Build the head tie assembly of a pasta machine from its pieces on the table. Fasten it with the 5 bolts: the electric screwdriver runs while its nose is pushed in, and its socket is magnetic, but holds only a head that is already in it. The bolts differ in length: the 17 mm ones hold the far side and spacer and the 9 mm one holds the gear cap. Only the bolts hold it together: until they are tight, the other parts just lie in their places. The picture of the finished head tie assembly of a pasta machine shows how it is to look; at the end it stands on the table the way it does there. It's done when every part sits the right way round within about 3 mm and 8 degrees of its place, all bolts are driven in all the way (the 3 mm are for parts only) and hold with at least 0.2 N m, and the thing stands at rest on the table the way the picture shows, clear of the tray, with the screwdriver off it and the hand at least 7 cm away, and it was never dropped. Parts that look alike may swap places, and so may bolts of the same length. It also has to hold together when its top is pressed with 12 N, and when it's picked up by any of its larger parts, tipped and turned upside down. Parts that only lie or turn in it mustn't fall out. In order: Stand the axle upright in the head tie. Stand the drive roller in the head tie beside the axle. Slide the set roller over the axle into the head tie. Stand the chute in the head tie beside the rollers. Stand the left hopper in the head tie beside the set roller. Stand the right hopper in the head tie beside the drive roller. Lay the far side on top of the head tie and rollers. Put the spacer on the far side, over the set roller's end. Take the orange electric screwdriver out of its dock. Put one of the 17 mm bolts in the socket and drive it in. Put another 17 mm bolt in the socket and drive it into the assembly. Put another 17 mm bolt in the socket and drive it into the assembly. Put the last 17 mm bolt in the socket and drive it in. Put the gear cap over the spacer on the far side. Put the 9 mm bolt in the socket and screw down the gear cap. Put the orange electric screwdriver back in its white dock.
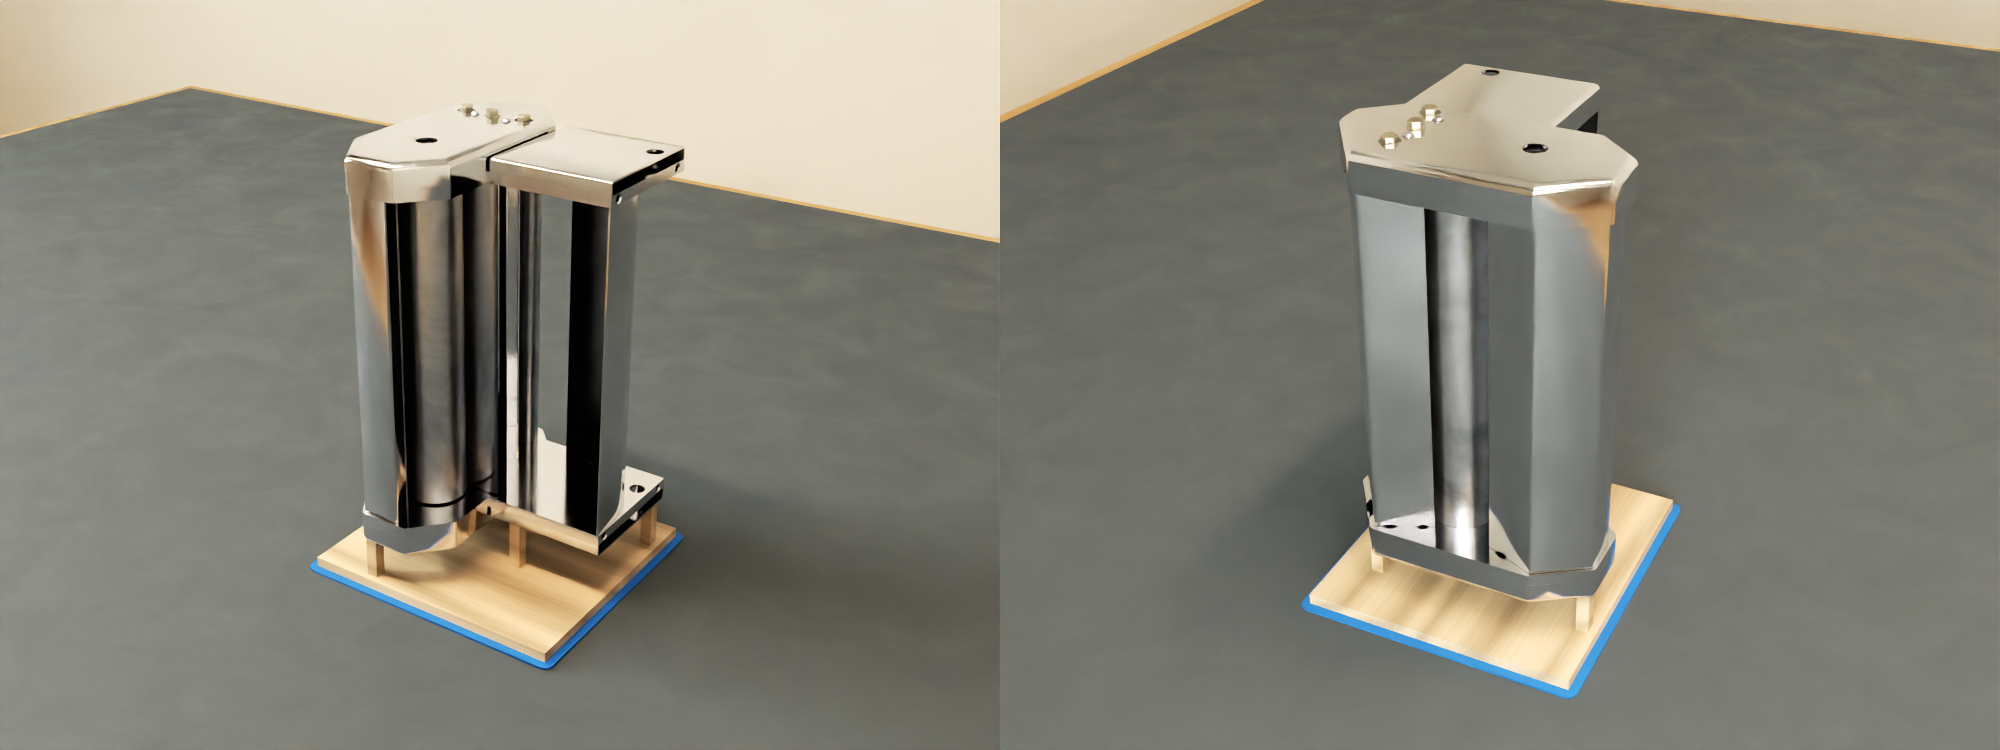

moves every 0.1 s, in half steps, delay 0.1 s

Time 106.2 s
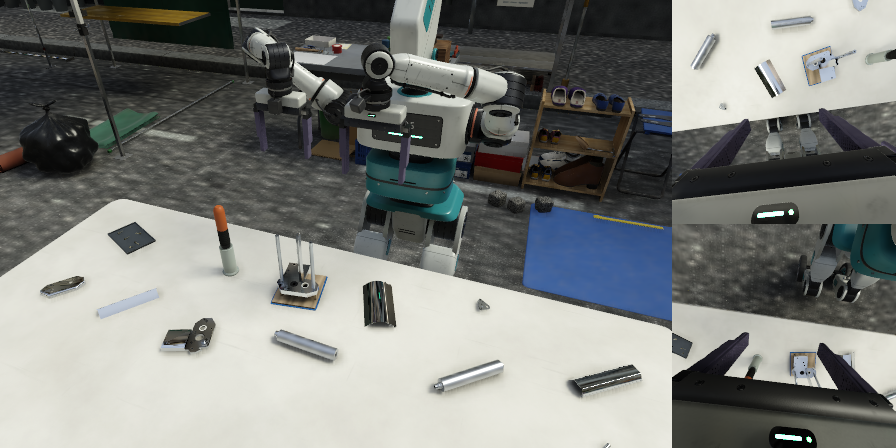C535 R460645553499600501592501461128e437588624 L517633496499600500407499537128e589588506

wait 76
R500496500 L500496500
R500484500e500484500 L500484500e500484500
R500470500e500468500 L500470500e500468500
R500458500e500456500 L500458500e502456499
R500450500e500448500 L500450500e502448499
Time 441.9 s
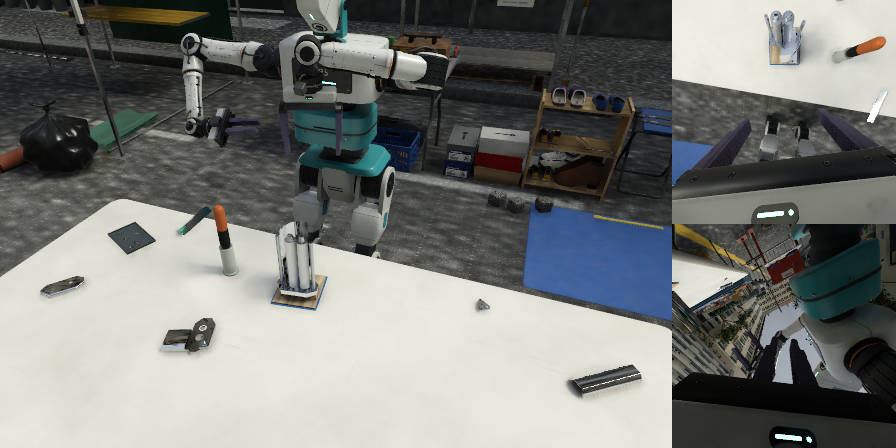C535 R429651620590482460522441578023e367606694 L480638537499600500400499506126e554585542

R481484463517516474500
R477488461517518474500
R476488463517518474500
R476492466517518474500
R473496468517518474500
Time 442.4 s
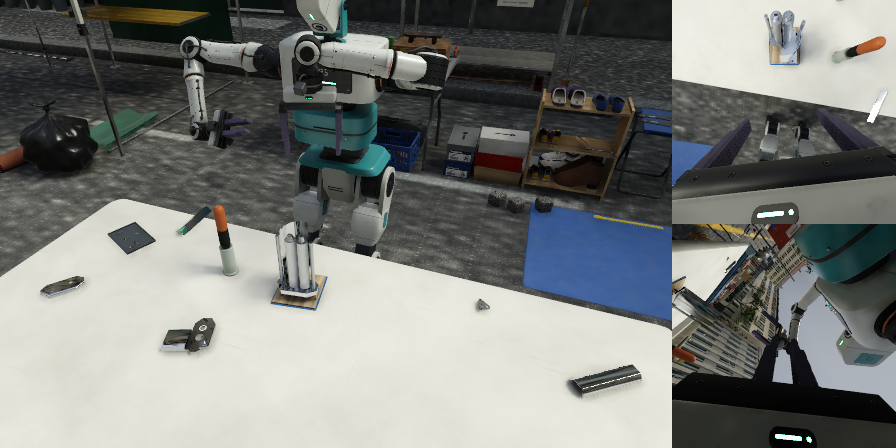C535 R423647610576469443517424563023e367608693 L480638537499600500400499506126e554585542

R470502468519518476500
R467506468519520476500
R464508468517520474500
R465512469517518474500
R466516473517518474500
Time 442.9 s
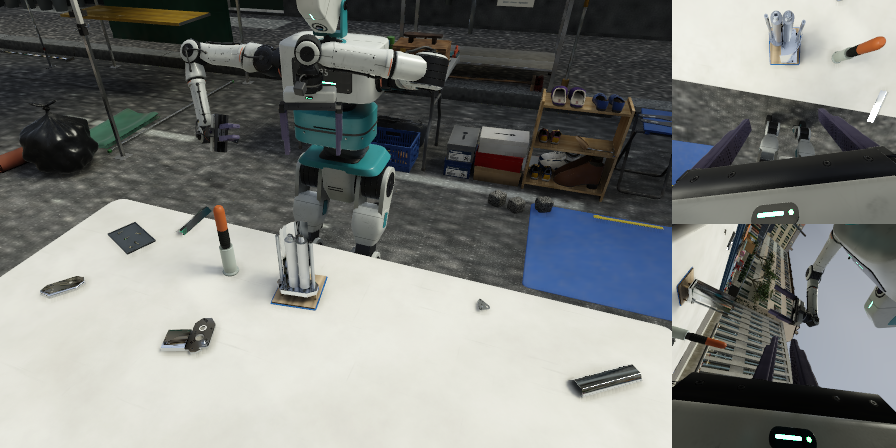C535 R414648601556465425506412546023e366610692 L480638537499600500400499506126e554585542

R468520475517520474500
R468522475519520476500
R465526478519520476500
R463532482517520474500
R464534486517520474500
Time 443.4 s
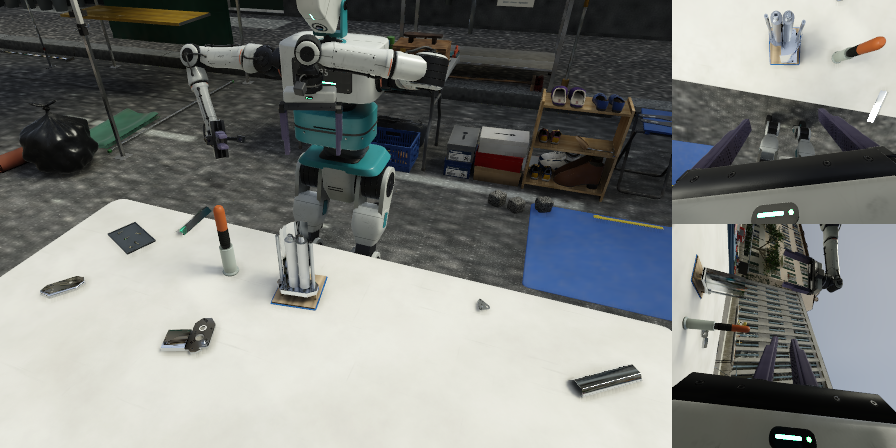C535 R405654594532468411491405530023e366613691 L480638537499600500400499506126e554585542

R465536490517520477500
R468542491517520477500
R468546491516520476500
R468548496517520474500
R469552503519522476500
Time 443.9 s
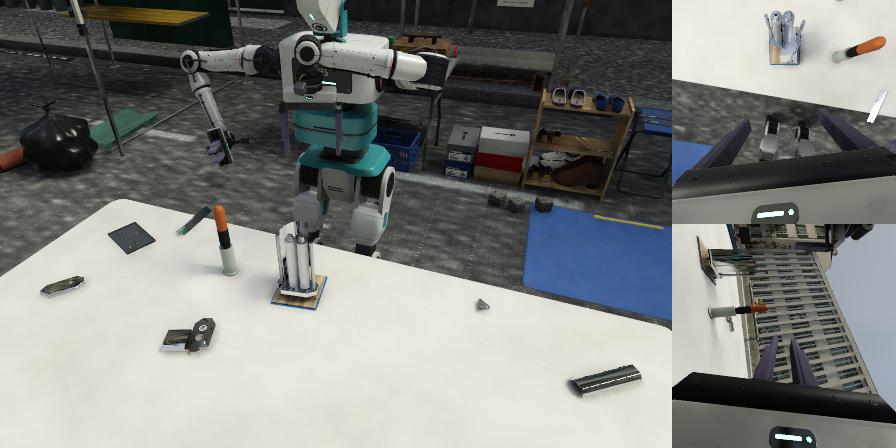C535 R395666591508479403473406519023e366618689 L480638537499600500400499506126e554585542

R470556508519522479500
R471558512517522477500
R470560518517522477500
R471562522517522477500
R476566524517524477500e500520487
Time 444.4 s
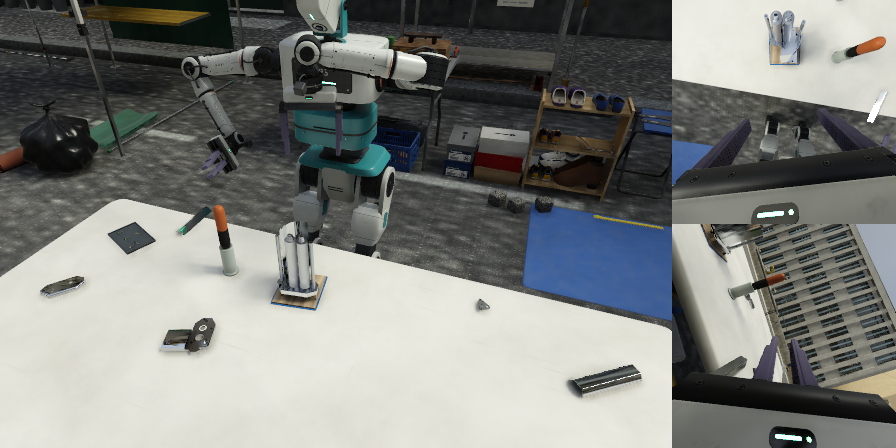C535 R387682594484496401455411510023e366623688 L480638537499600500400499506126e554585542

R477568528517524480500
R477568531516522481500
R481564533516520481500
R486554523511514488500
R491540513506508495500
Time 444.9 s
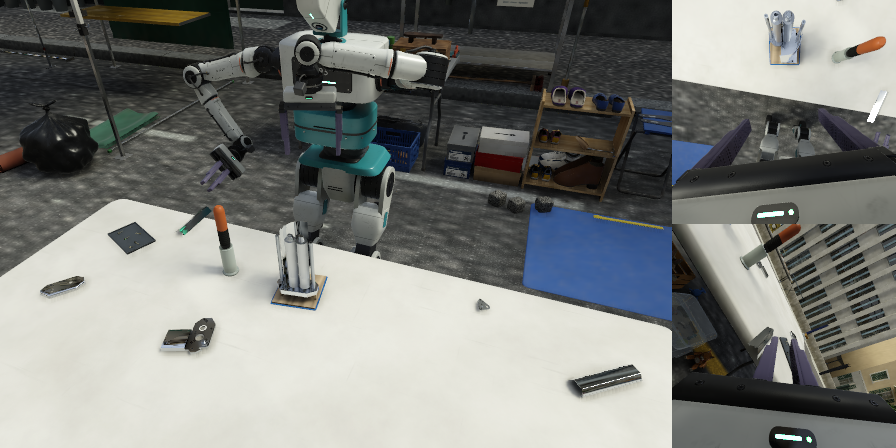C535 R381700602466515407441420509023e367629686 L480638537499600500400499506126e554585542

R495518504503504497500
R498504501
hold
hold
hold
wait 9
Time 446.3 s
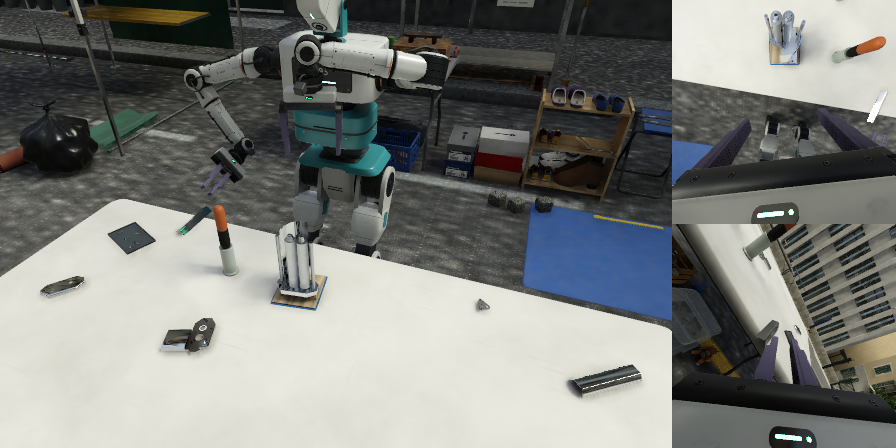C535 R380704603464517408440421509023e367631685 L480638537499600500400499506126e554585542

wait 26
R500508497496500501500
R498534491485500505500
R498550489478500508500
R501544492481500509500
R500530494488500505500
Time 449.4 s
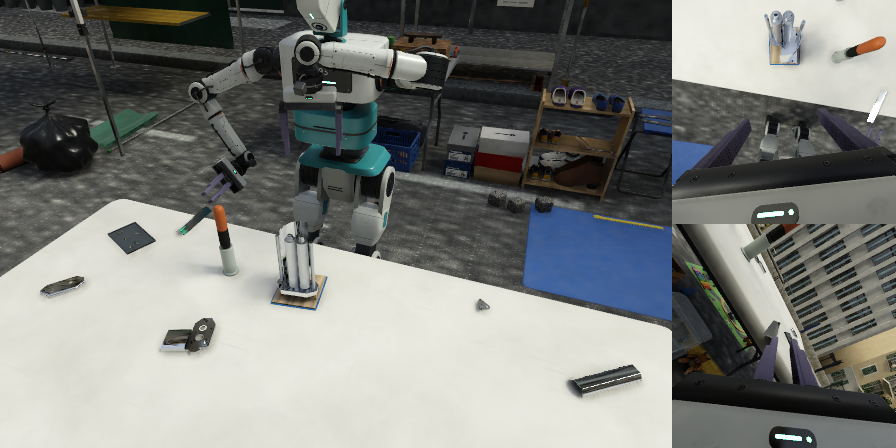C535 R380711601464505407443420518023e370642682 L480638537499600500400499506126e554585542

R496522490494500502500
R493520485
R490512479e497508484
R489504475
R488502471
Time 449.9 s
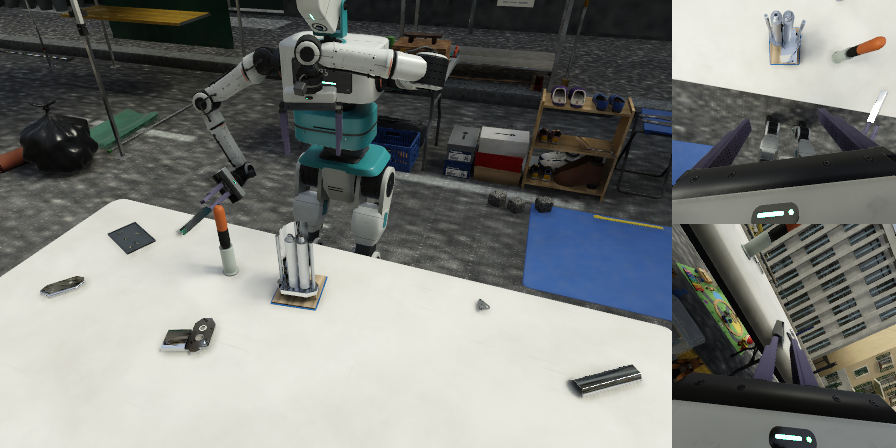C535 R378716597464500407445419521023e373650677 L480638537499600500400499506126e554585542

R488502474
R489502478
R491500481
R494500487
R496502493
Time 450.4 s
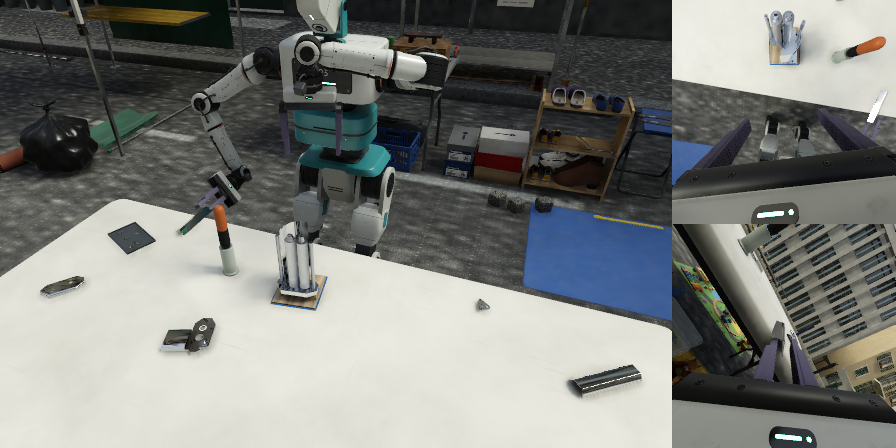C535 R375716591464500407445419521023e373651675 L480638537499600500400499506126e554586542

R499500496
hold
hold
R498500501500500500478
hold
hold
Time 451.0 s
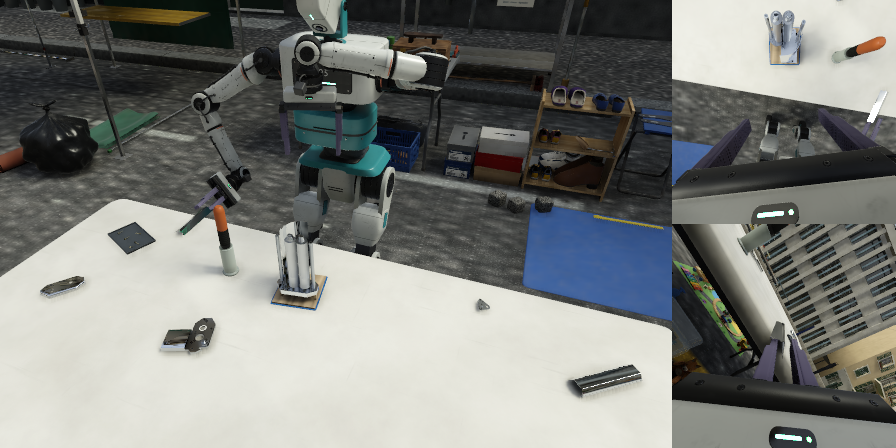C535 R375716590464500407445419521023e373651675 L480638537499600500400499506126e554586542

hold
hold
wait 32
R500496500
R502476499
R500450497
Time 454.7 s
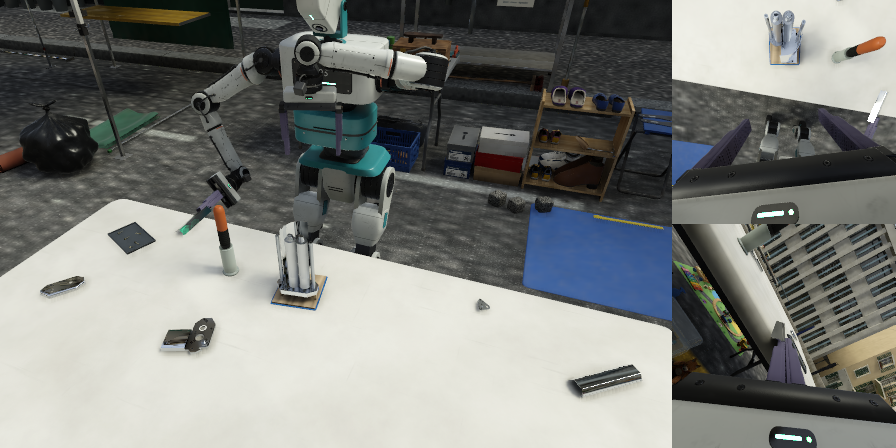C535 R375716590464500407445419521000e373650675 L480638537499600500400499506126e554586542

R493426495
R483412493
R466418482
R448434471
R436446463
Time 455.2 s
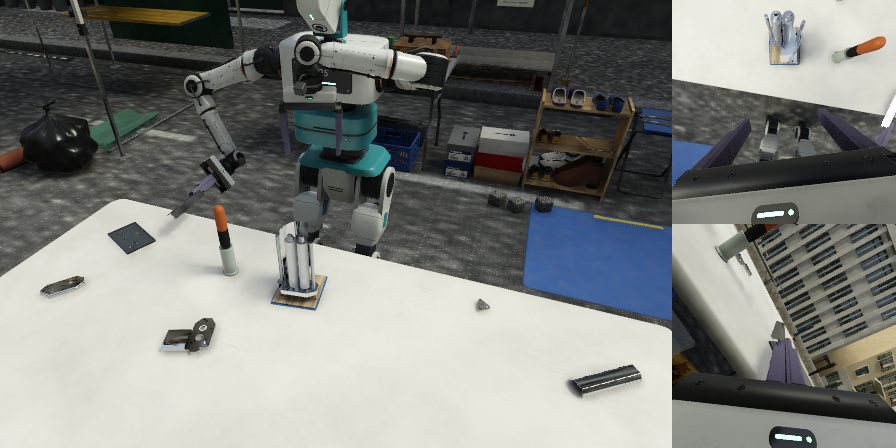C535 R371697588464501407445419521000e367635681 L480638537499600500400499506126e554586542

R431452457
R427454455
R424458455
R425458456
R426460458
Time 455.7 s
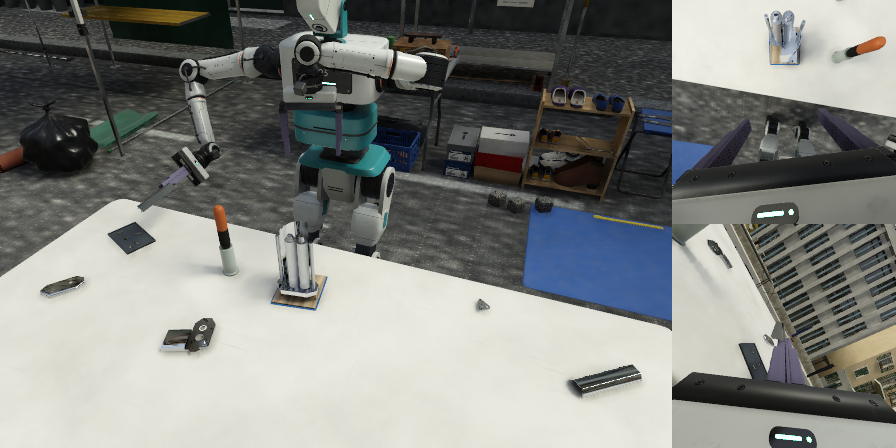C535 R351684576464500407445419521000e365625683 L480638537499600500400499506126e554586542

R432462461
R441464466
R455470475
R469478482
R484488490
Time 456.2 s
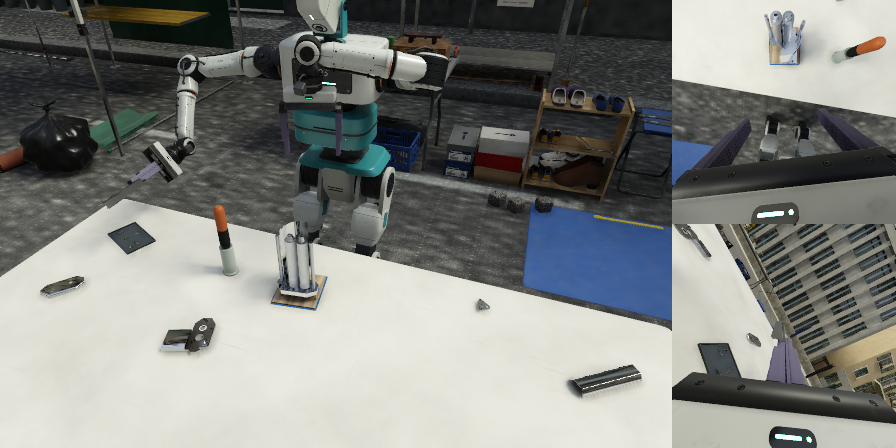C535 R334674566464500407445419521000e364622682 L480638537499600500400499506126e554586542

hold
hold
hold
hold
R500500503 L498500501 B499500496
R493500517500504500500 L489500502500502500500 B496500483
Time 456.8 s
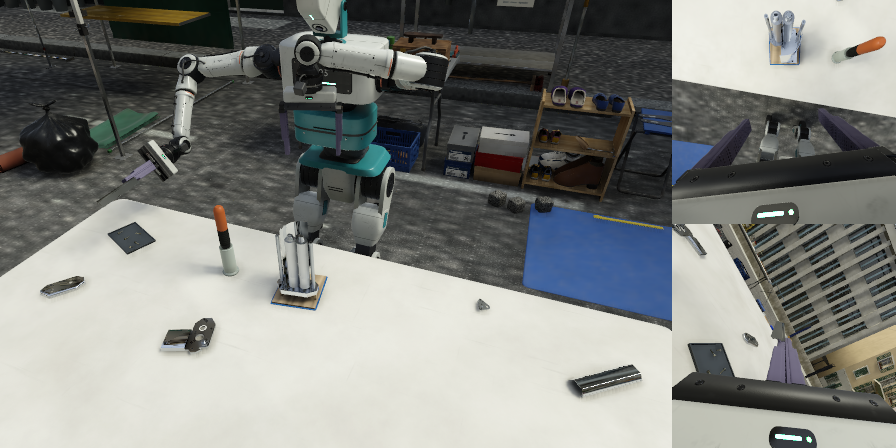C535 R332672565464500407445419521000e364622682 L480638537499600500400499506126e554586542

R479500542500508500500 L473500505500508500500 B491500467
R468500567500510500500 L457498511500512500500 B487501452
R470498576498512501500 L452498518500512500500 B485501441
R481498567498510501500 L461500516498510501500 B484501436
R488500545500506500500 L475500511498506501500 B483501438
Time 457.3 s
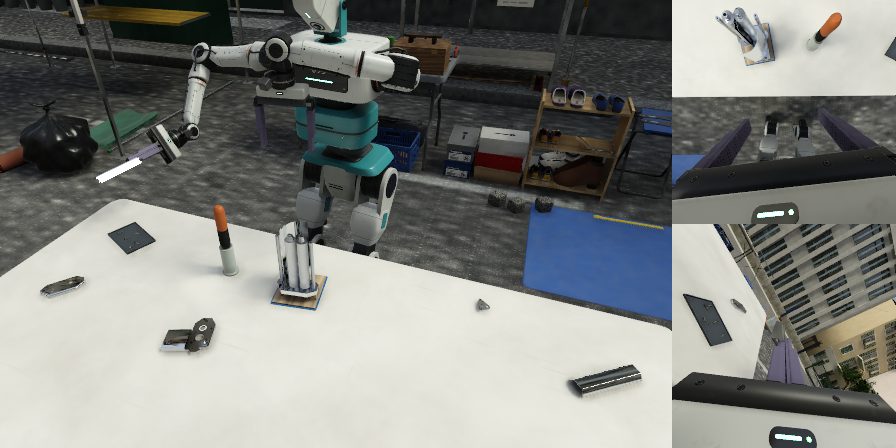C535 R320672607444501417451419532000e374617710 L458637549499600501404499528126e532585541

R496498517 B485501444
R504498486500498500500 L509500495500498500500 B488500455
R505500454500494500500 L522502483500494500500 B493500470
R505500429498490501500 L534502476500490500500 B498500487
R507500417500490500500 L542500469501488502500 B506500498
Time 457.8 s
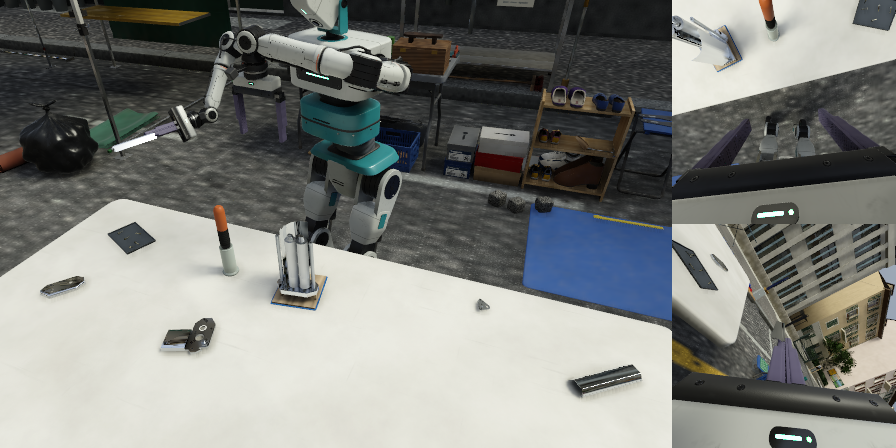C535 R318672650429501429458419541000e391616740 L442637566500600500411499546126e513585544

R507500425500490500500e483520475 L539500474501488502500 B517500502
R505500454 L522502483 B531500501
R499502480500498500500 L506504492500498497500 B543500500
R498506494 B551500499
R499502496500498500500 B557500500
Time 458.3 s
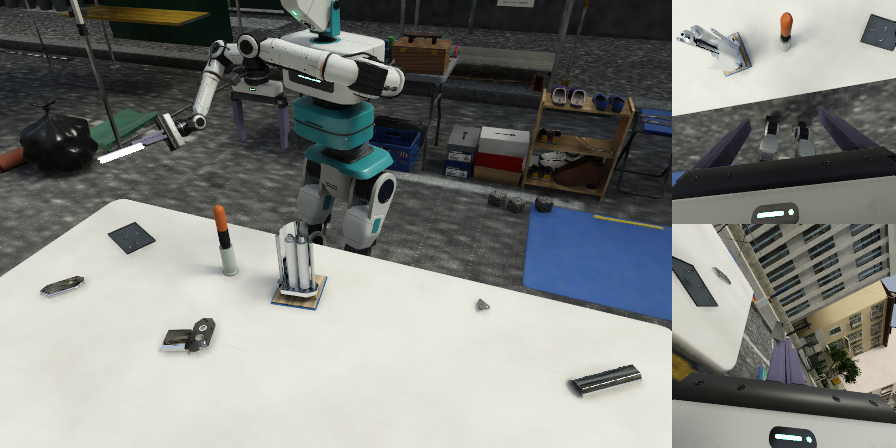C535 R312672627434500425455419539000e380621726 L442637551499600500408499539126e513586531

B561500500
B561500500
B557500500
L501498502 B551500500
B543500500
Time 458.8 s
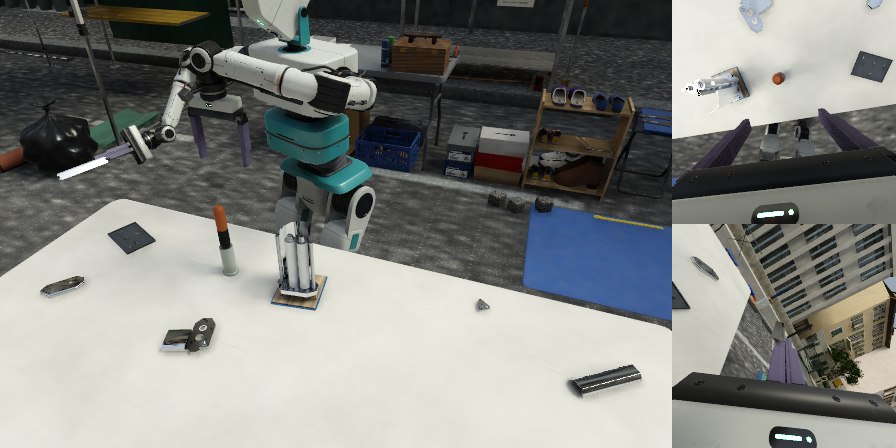C535 R289672601435501424455419538000e358621701 L420638527500600501408499539126e491586507

B532500500
B519500500
R503496503 B507500501
R503496497 L507498502498498501500 B500500506
R506496482500498500500 L513498497498496501500 B498500516
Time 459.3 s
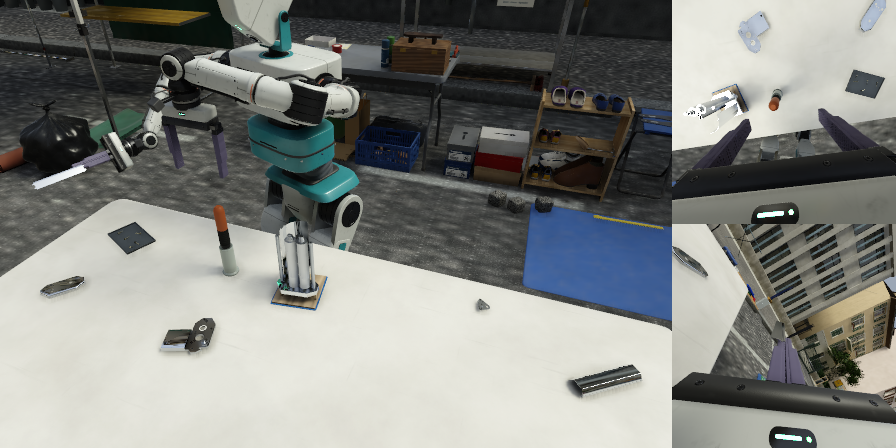C535 R279672590435501424455419538000e348621690 L409638515500600501408499539126e481586496

R506498461500494500500 L521500487500494500500 B499500527
R509500447500492500500 L528502484500492500500 B501500537
R513500444500492500500 L532502485501492502500e534498494 B501500546
R515500447500492500500 L532500488501492502500 B501500554
R518498453500492500500 L532498491500492500500 B500500562
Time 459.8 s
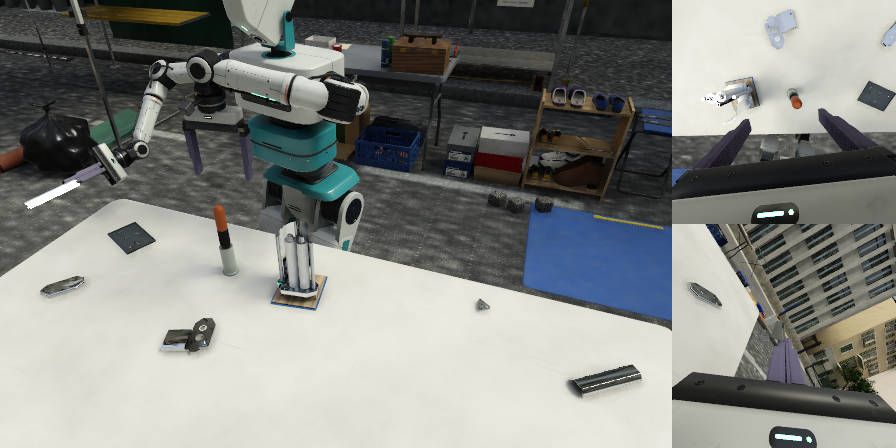C535 R286672559449501414449419530000e339625672 L428638508499600500403499523126e502586498

R517500459500492500500 L526498493502492499500 B500500568
R518500466500494500500 L523500496502494499500 B500500572
R516498473500496500500 L519500497500496500500 B500500575
R513498481 L514500498500496500500 B500500577
R509500489500498500500 L510498502 B500500577
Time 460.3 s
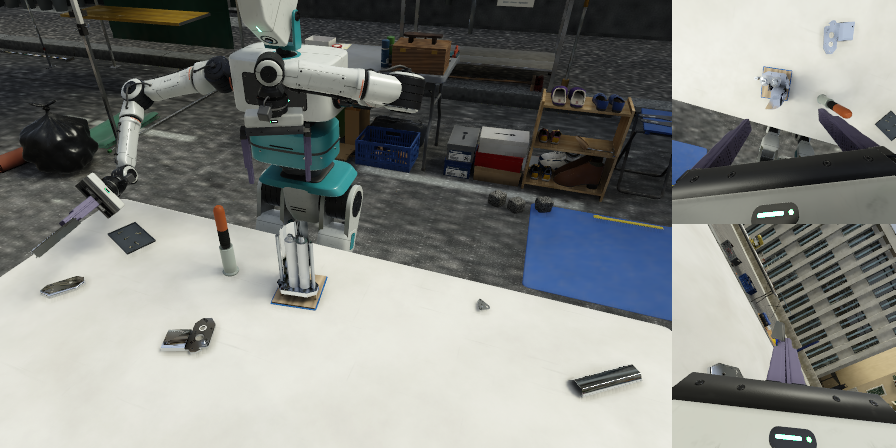C535 R315672504480501402442419512000e329629631 L465638501498600500401499490126e538587513

R505500496 L504500502 B500500575
R498500501 B500500573
R492498507 L494500500 B500500569
R485500513500502500500 L489500496499502498500 B500500563
R478500517500504500500 L482500494499504498500 B500500555
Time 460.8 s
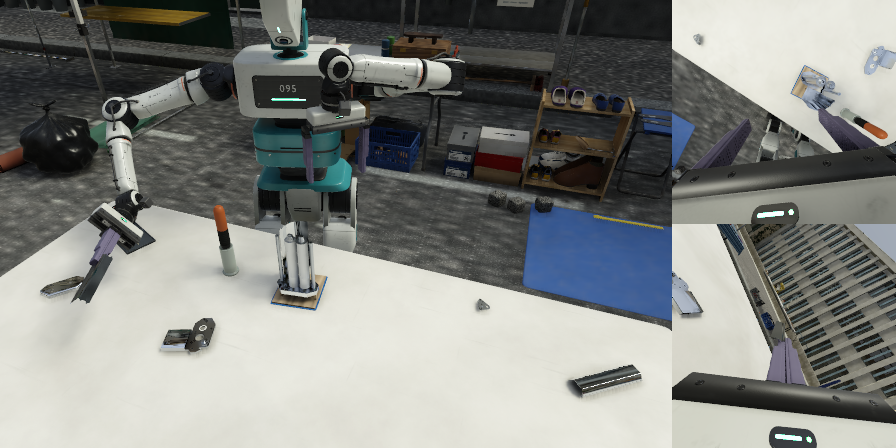C535 R354672465509501400441419494000e330629591 L499638507498600500408498461126e565587538

R470500521500506500500 L479500494500506500500 B500500548
R466500524500506500500 L475500493500508500500 B500500539
R461500526500508500500 L472500490500508500500 B500500529
R454500526500508500500 L471498488500508500500 B500500519
R450500528500508500500 L470500486500508500500 B500500509
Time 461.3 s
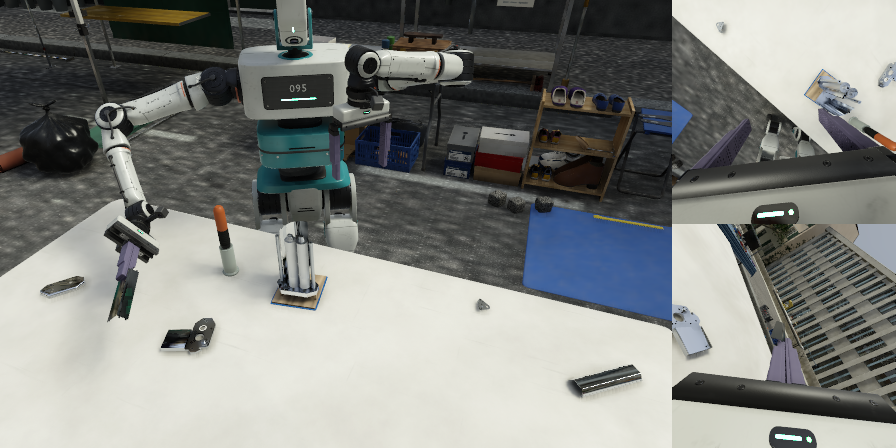C535 R373672453521501402442419487000e334626573 L511638511499600500413499451126e572587553

R451500529499508498500 L468500488500508500500
R460500524499508498500 L472500490500508500500
R475500517 L483500493
R490498506498502501500 L493500495
R497500503
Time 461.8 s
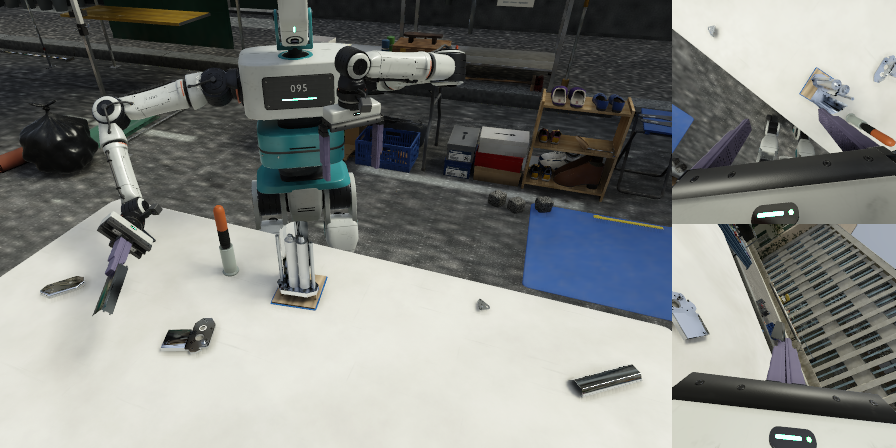C535 R364672458516501401441420490000e333622576 L505638509499600500411499455126e567586550

hold
hold
hold
hold
R500500500
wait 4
R507494499497498503500
R528476492491492508500
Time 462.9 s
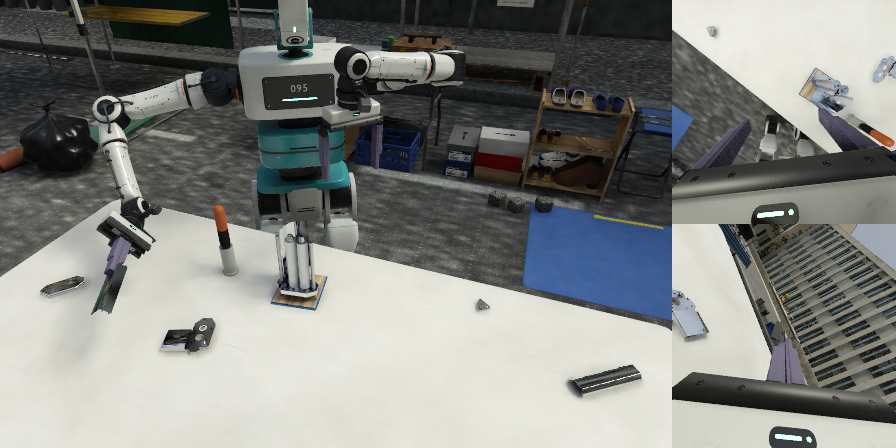C535 R363672459515500401442419491000e333622576 L505638509499600500411499455126e567586550

R545456488483486514500
R550440488479482518500
R550432491477480520500
R549430492477480520500
R546430495476480521500
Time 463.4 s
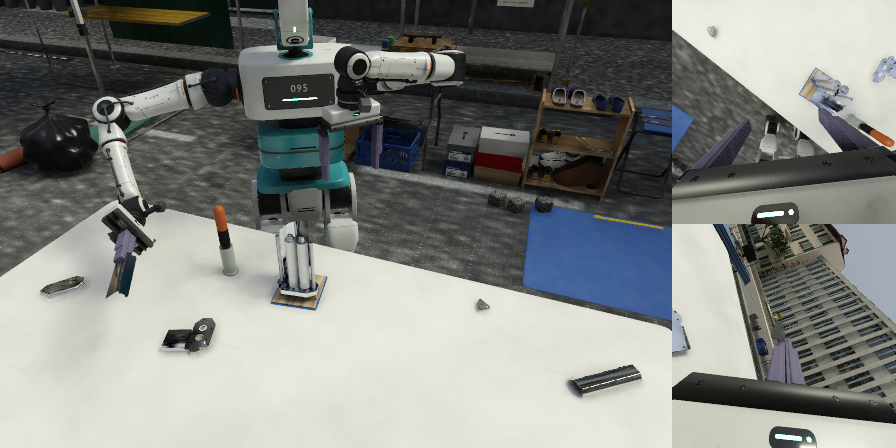C535 R375659456529488405454411497000e333622575 L505637509499600500411499455126e567586550

R544430496474482519500
R541430499473482518500
R539432506473482518500
R538436510473482518500
R537438513473482518500
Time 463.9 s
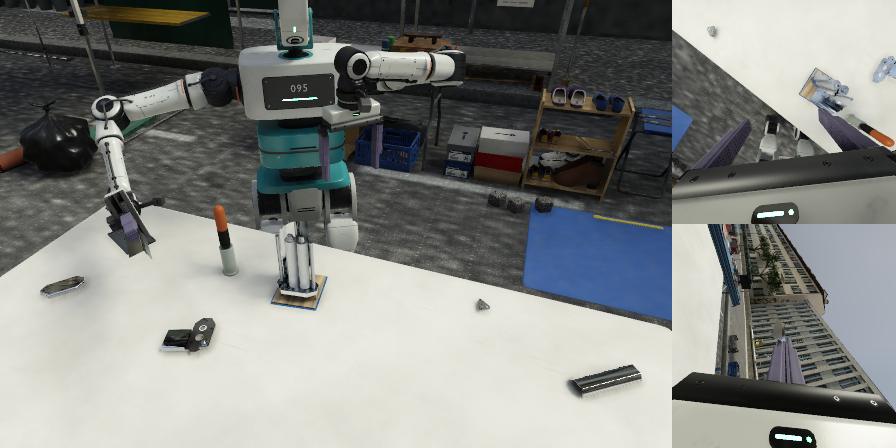C535 R387640456549474417471405513000e333621573 L505638509499600500411499455126e567586550

R537440515473482518500
R536442517472484516500
R535444520471484515500
R537450524472484516500
R538452528472484516500
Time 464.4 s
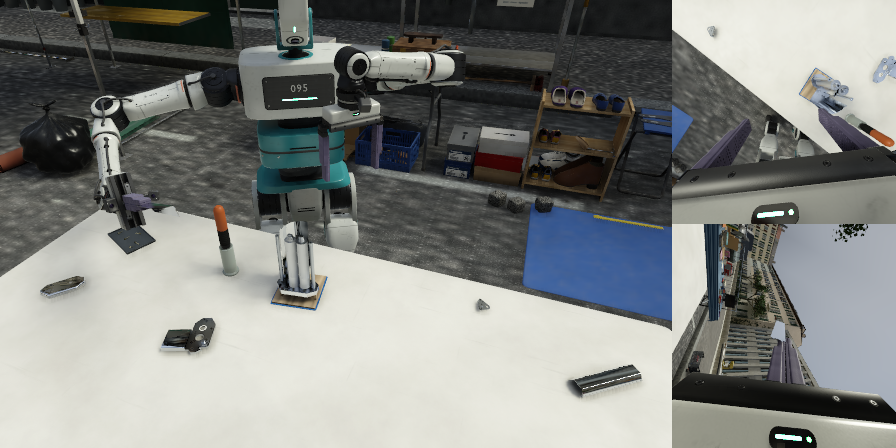C535 R397624461566464435483408534000e334621571 L505637509499600500411499455126e567586550

R536454530471482515500
R533458529471482515500
R533462532471484512500
R532466533471486512500
R531468536469484513500
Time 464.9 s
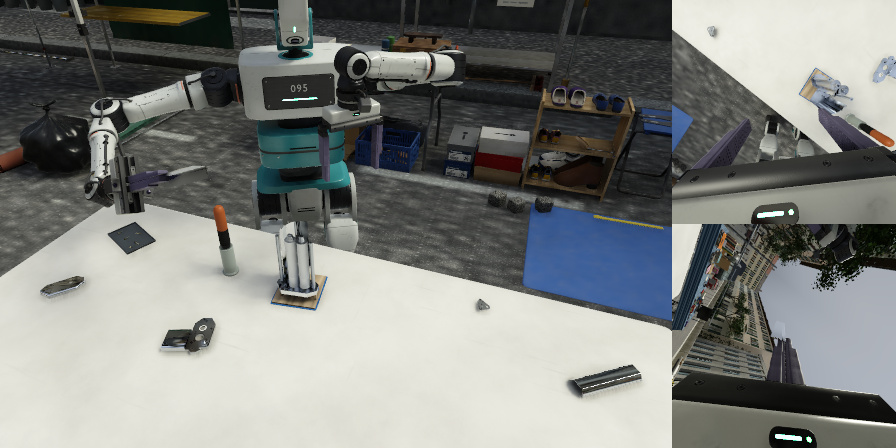C535 R407612469581459457489418557000e335620568 L505638509499600500411499455126e567586550

R530474538469484513500e506492482
R531478539469484513500
R534480539471484512500
R530486540469484511500
R528492542469484511500
